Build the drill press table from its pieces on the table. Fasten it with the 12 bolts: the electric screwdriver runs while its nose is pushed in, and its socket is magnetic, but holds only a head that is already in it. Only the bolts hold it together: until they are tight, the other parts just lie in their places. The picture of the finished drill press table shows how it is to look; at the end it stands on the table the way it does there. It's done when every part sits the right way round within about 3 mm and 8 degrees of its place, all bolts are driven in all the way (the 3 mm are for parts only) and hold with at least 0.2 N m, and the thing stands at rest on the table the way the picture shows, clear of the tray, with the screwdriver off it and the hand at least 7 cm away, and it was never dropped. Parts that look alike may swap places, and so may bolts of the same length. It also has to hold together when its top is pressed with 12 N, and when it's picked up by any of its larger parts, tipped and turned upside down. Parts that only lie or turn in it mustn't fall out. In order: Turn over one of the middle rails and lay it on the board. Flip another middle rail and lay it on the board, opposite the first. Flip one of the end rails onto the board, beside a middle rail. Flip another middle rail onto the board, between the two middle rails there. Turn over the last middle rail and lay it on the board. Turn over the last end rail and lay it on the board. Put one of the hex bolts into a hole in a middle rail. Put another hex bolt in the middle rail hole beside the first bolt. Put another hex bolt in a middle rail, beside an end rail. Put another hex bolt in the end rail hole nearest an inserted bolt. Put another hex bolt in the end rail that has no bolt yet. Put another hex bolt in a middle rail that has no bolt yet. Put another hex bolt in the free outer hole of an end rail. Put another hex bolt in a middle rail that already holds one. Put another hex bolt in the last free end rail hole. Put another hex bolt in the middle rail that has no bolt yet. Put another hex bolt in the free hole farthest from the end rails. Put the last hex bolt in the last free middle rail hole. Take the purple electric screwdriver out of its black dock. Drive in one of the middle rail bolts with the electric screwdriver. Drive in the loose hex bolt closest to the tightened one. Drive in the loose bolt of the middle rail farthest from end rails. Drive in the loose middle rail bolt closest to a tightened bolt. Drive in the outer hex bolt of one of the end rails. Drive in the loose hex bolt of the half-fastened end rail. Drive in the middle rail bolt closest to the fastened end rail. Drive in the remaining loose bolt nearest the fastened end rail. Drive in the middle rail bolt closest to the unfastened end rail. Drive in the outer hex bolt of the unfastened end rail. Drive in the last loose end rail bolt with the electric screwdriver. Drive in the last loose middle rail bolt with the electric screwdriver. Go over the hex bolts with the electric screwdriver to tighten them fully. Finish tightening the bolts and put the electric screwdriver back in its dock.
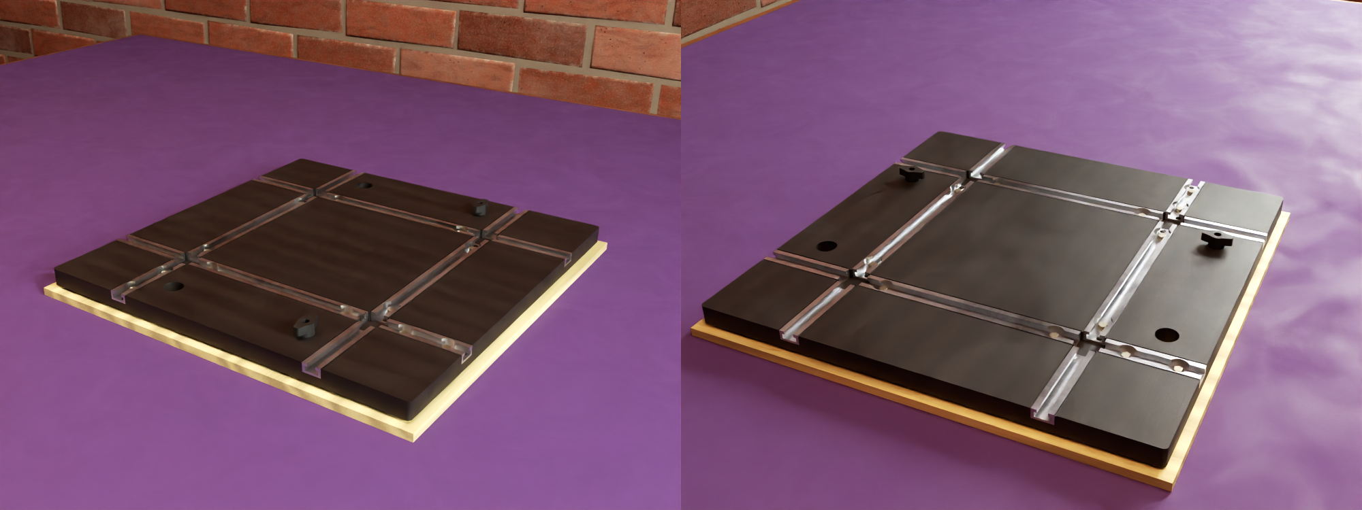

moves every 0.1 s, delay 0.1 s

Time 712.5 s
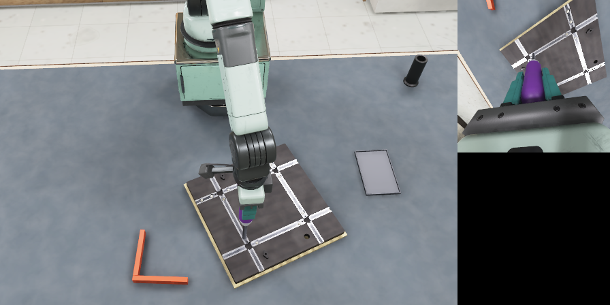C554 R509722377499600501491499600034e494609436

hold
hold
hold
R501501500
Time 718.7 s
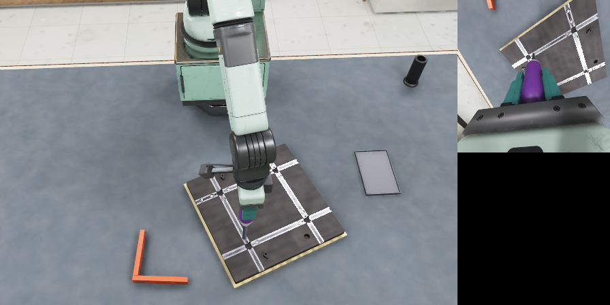C554 R509722377499600501491499600034e495609436

hold
hold
hold
R500503500
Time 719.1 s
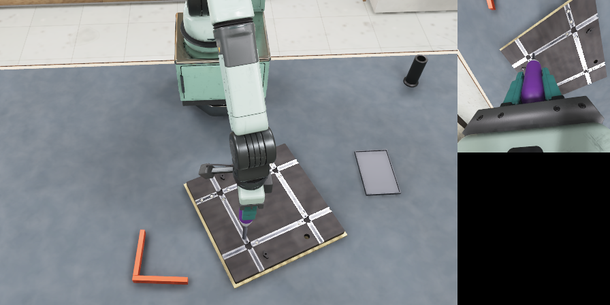C554 R509722377499600501491499600034e495609436

R500501500
R500499500
R500498500
R500499500
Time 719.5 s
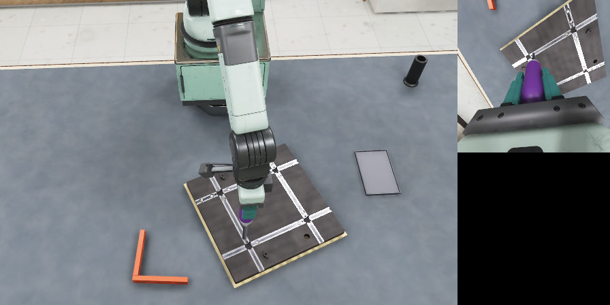C554 R509721377500600501491499600034e495609437

R500499500
hold
hold
hold
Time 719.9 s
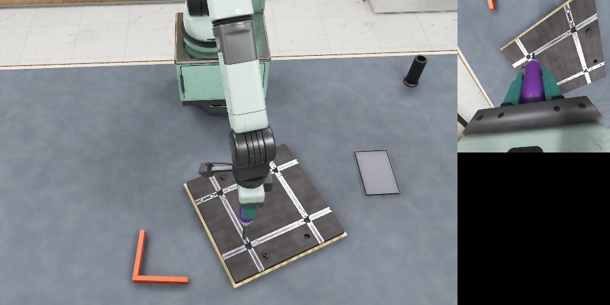C554 R509721377500600500491500600034e495609437

R501500500
R501501500
R500502500
R500504500
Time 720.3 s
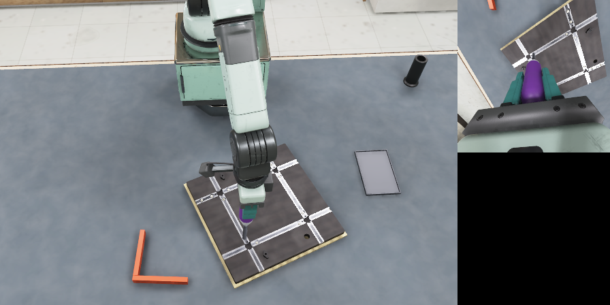C554 R509721377499600500491500600034e495609437

R500505500
R501505500
R500505501
R500505501
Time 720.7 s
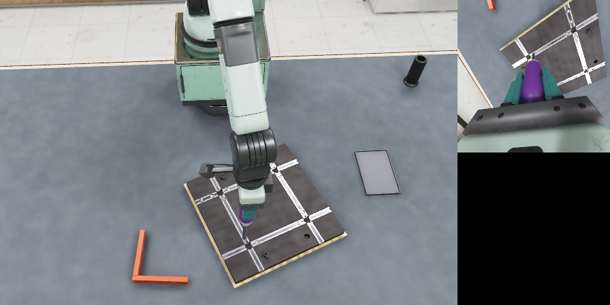C554 R509722377499600500491500600034e495609437

hold
hold
hold
R500505500
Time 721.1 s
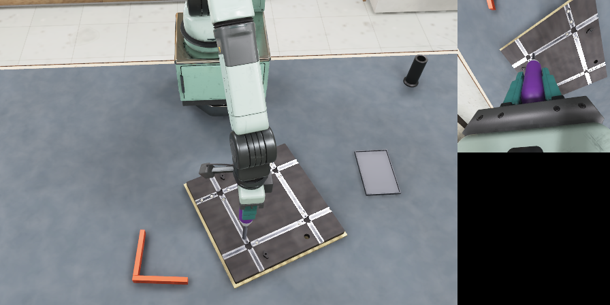C554 R509722377499600500491500600034e495609437

hold
hold
hold
hold
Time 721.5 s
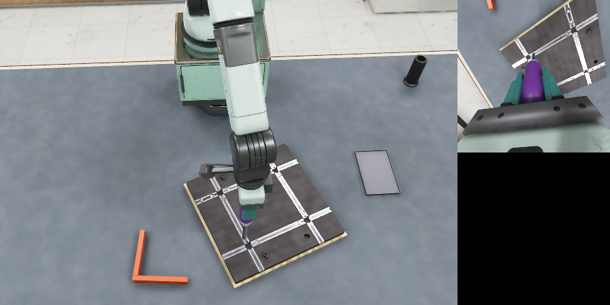C554 R509722377499600501491499600034e495609436

hold
hold
hold
hold
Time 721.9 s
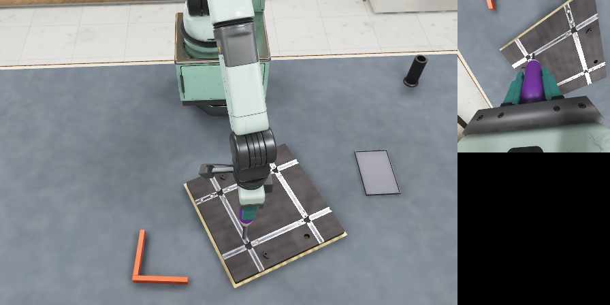C554 R509722377499600501491499600034e495609436

R500503501
R500501501
R500498500
R501496500
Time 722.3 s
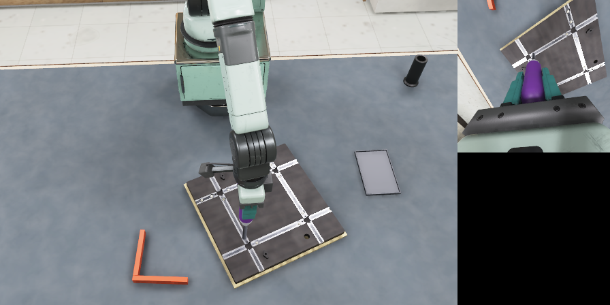C554 R509721377499600500491500600034e495609437

R501494500
R500491500
R501489500
R504489501
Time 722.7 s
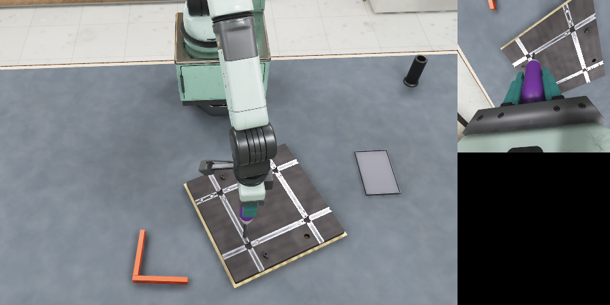C554 R509718377500600500491500600034e495607438

R505492501
hold
hold
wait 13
R498501499
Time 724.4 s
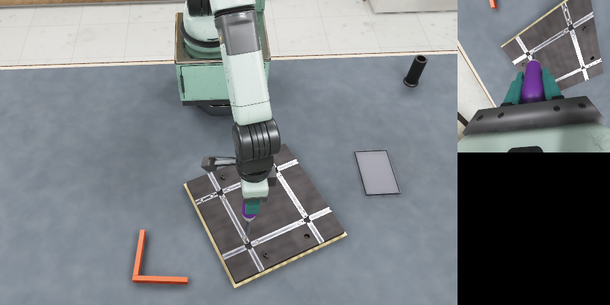C554 R510716378500600500491500600034e495606439

R495505498
R495507498
R498507499
R500505500
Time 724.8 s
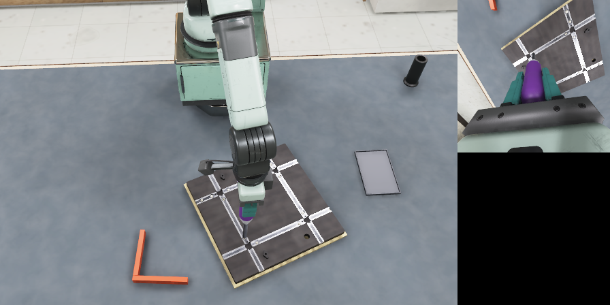C554 R509719377500600500491500600034e494608438

R500504500
R500502500
R500501499
hold
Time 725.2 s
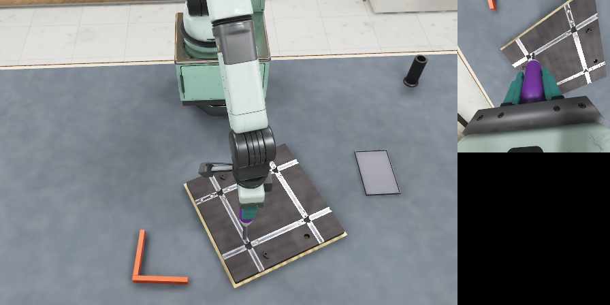C554 R509721377500600500491500600034e494609437

R501500498
hold
R501500498
hold
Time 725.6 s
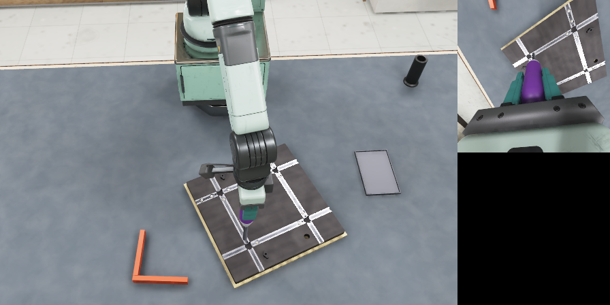C554 R509721376500600500491499600034e495609436

R500498499
R499498501
R499498502
R499499502
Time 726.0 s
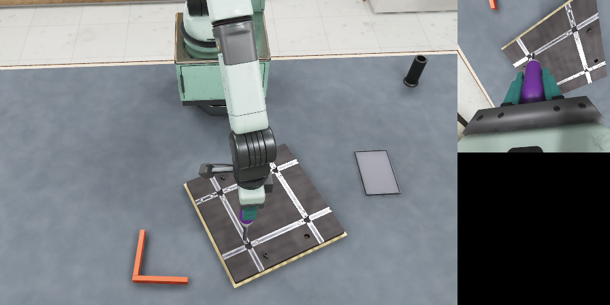C554 R509721376500600500491500600034e494609437

R500499502
R500500502
hold
R500501500
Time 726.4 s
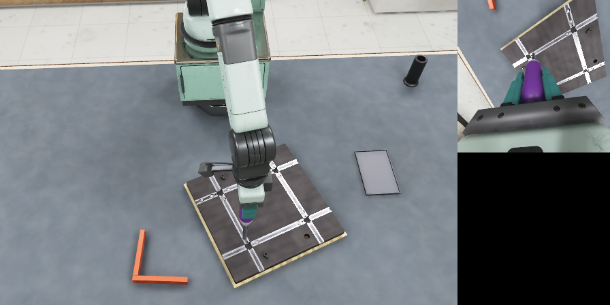C554 R509721377500600500491500600034e494609437

R500502500
R501503500
R501505501
R500505501
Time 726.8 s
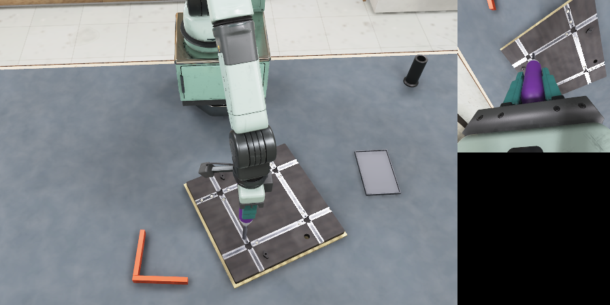C554 R509721377499600500491500600034e495609437

R500505500
hold
R500504500
hold
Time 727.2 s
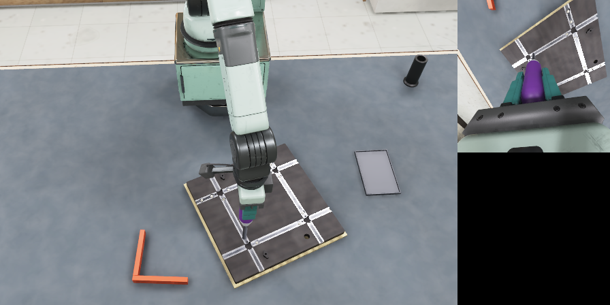C554 R509722377499600501491499600034e495609436

hold
hold
R500504500
hold
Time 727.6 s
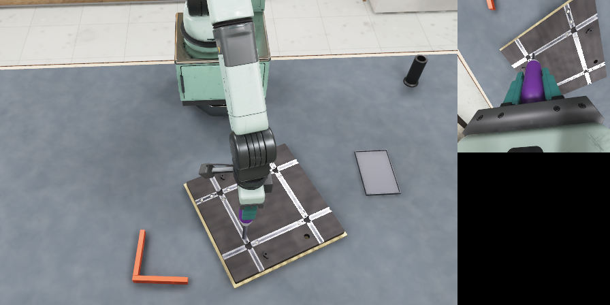C554 R509722377499600501491499600034e495609436

hold
hold
hold
hold
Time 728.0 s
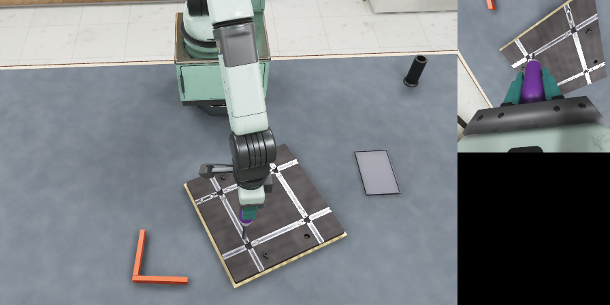C554 R509722377499600501491499600034e495609436

hold
hold
R500502500
R501500500
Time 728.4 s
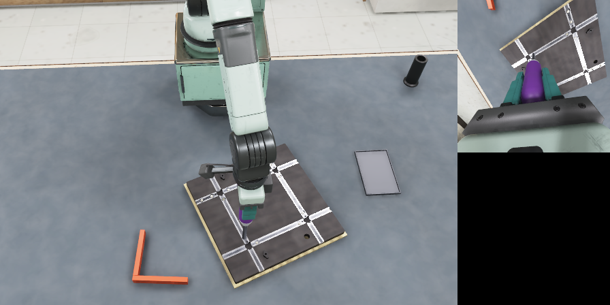C554 R509722377499600501491499600034e495609436

R501498500
R500498500
R500498500
hold
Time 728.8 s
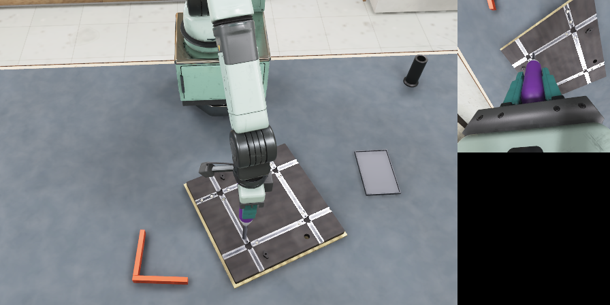C554 R509721377500600500491500600034e494609437

hold
hold
hold
R500500500
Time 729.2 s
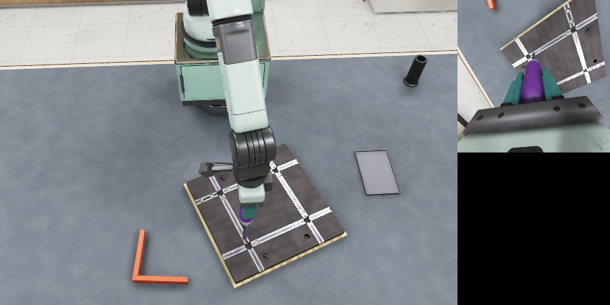C554 R509721377500600500491500600034e494609437

R500501500
R500502500
R500504500
R500505501
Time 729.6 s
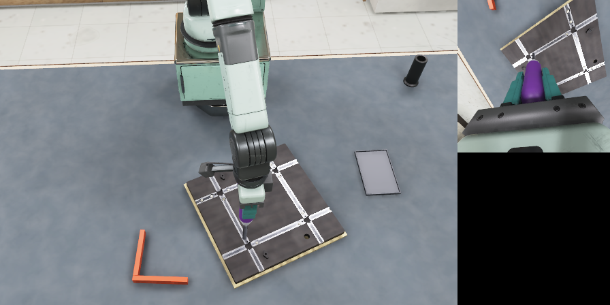C554 R509721377499600500491500600034e495609437

R500505501
R500505500
R500505500
hold
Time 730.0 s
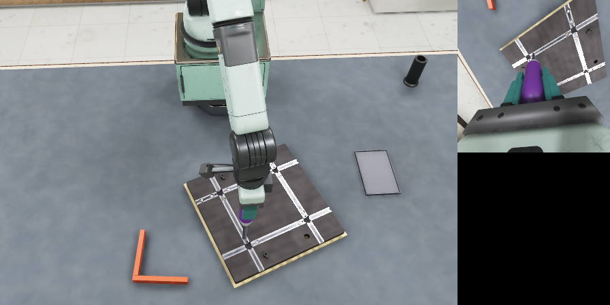C554 R509722377499600500491499600034e495609436

hold
hold
hold
hold
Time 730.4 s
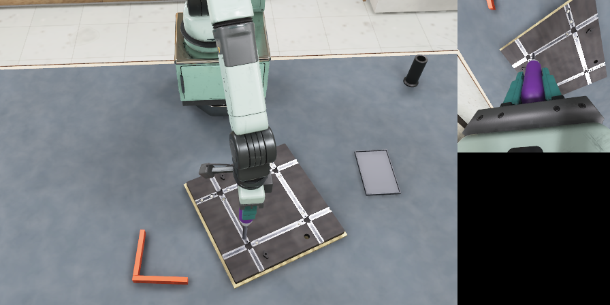C554 R509722377499600500491500600034e495609436

hold
hold
hold
hold
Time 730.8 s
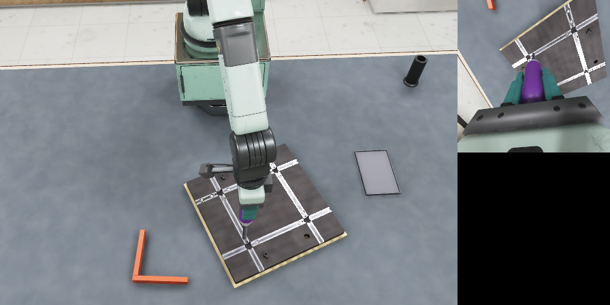C554 R509722377499600500491500600034e495609436

hold
hold
hold
R500501501
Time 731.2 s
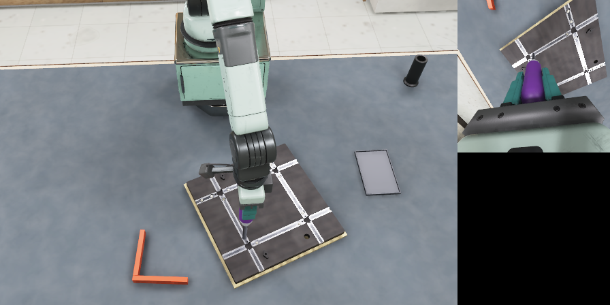C554 R509722377499600500491500600034e495609436

R500499501
R500496500
R500494500
R500491500
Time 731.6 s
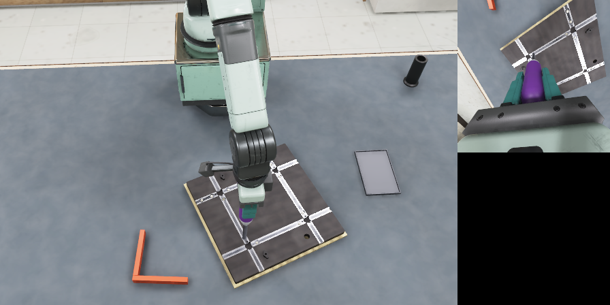C554 R509720377500600500491500600034e494608437

R501489500
R504489500
R505491500
R503495500
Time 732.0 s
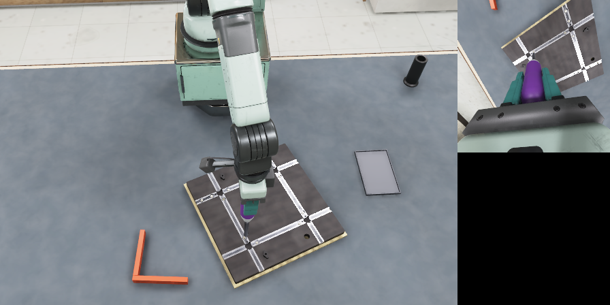C554 R510716377500600500491500600034e495607439

hold
hold
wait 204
R499501499
R496506498
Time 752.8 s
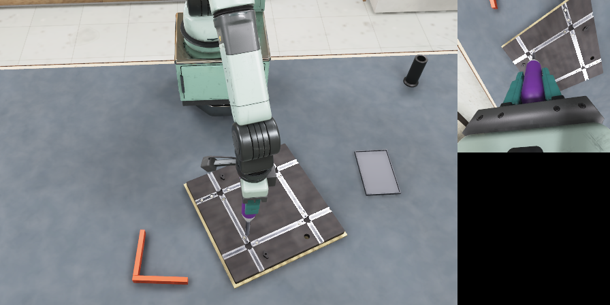C554 R510716377500600500491500600034e495607439

R496508498
R499507499
R501505500
R500503500
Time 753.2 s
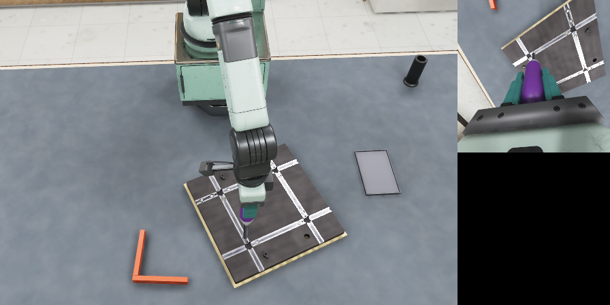C554 R509720377500600500491500600034e494608437

R500502500
R500501499
hold
R501500499
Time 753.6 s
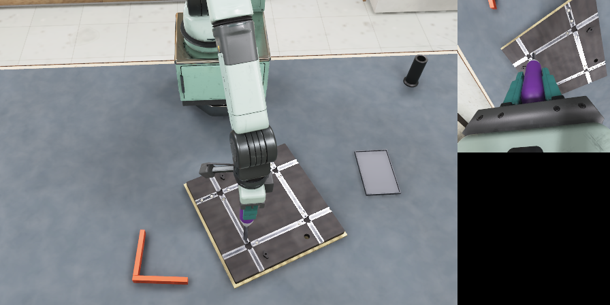C554 R509721376500600500491500600034e494609437

R501500499
R501500499
R501500499
hold
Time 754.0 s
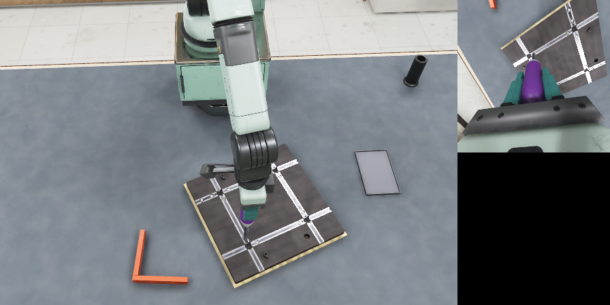C554 R509721376500600500491500600034e495609436

R501499499
R500497499
R500495500
R499492501
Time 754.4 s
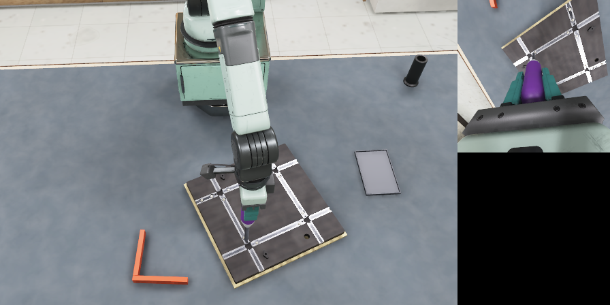C554 R510720376500600500491500600034e495609437

R500491502
R502490503
R503492503
R502495502
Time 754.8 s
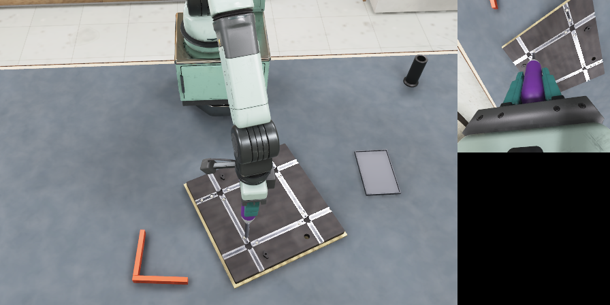C554 R510716377500600500491500600034e495607439

hold
hold
hold
hold
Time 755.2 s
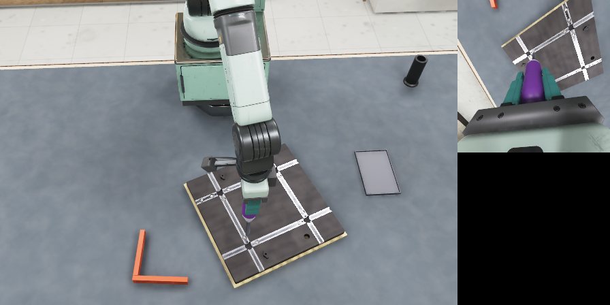C554 R510716377500600500491500600034e495607439

hold
hold
hold
hold
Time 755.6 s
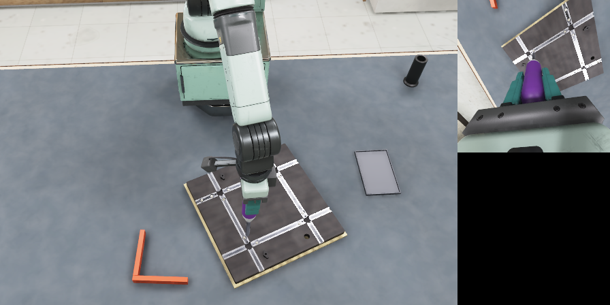C554 R510716377500600500491500600034e495607439

hold
hold
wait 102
R497501500
R495504501
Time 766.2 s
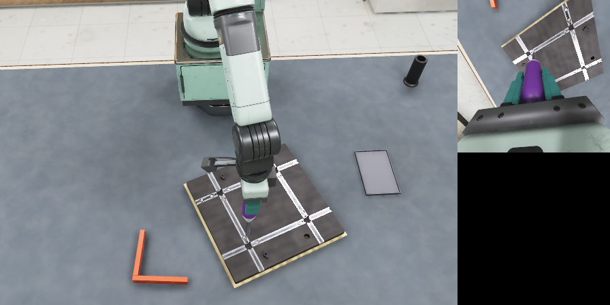C554 R510716377500600500491500600034e495607439

R496506501
R498506500
R499504500
R500502500
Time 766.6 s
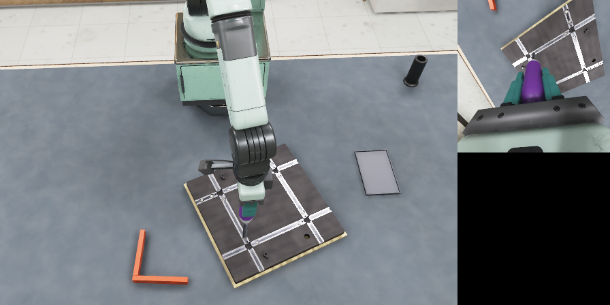C554 R509719377500600500491500600034e494608438

hold
hold
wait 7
R500500500
R500501500
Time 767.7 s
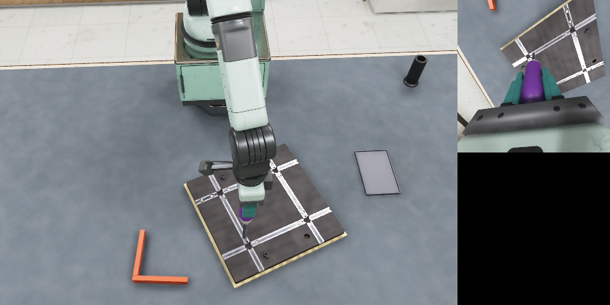C554 R509720377500600500491500600034e494608437

R500502501
R500502501
R500501500
R500501500
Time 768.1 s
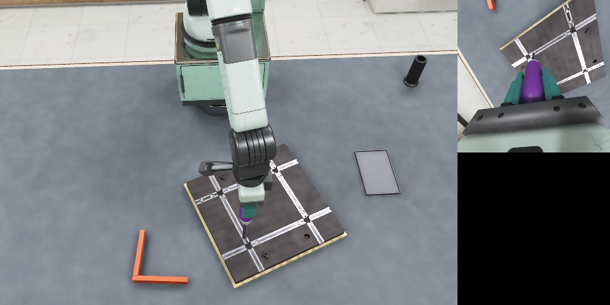C554 R509721378500600500491500600034e494608437

R500503500
R500504500
R500505500
R500506500
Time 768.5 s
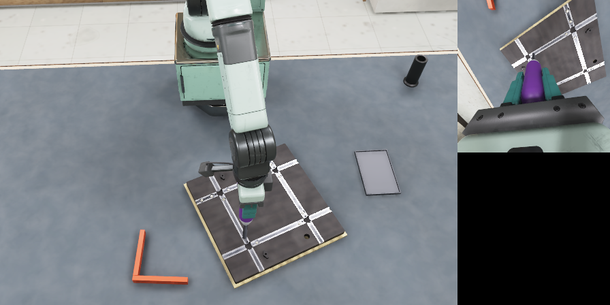C554 R509721377500600500491500600034e494609437

R500505500
R500504500
R500504500
hold
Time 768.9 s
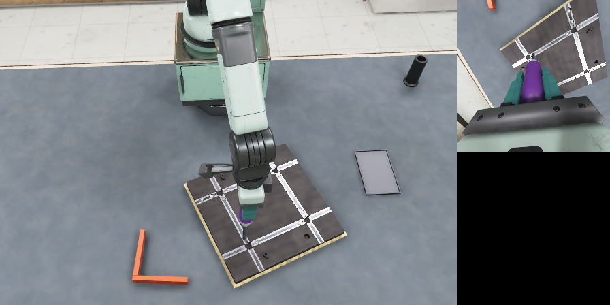C554 R509722377500600500491500600034e494609436

hold
hold
hold
R501503500
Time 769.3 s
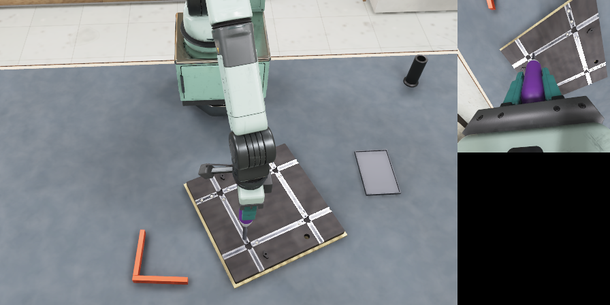C554 R509722377500600500491500600034e494609436

hold
hold
hold
hold
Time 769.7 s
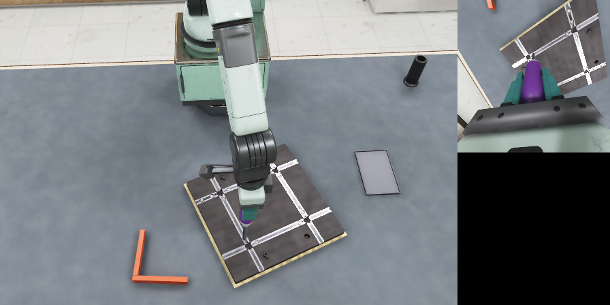C554 R509722377499600500491500600034e494610436

hold
hold
hold
R500504500
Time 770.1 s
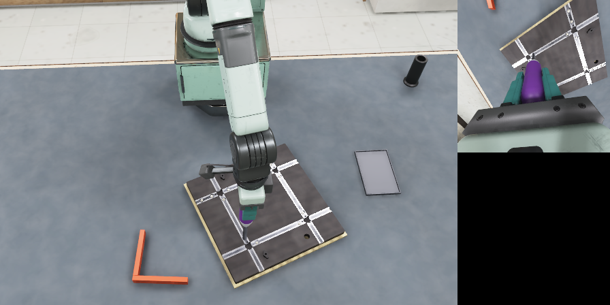C554 R509722377499600500491500600034e494610436

hold
R500504501
R500505500
R500504500
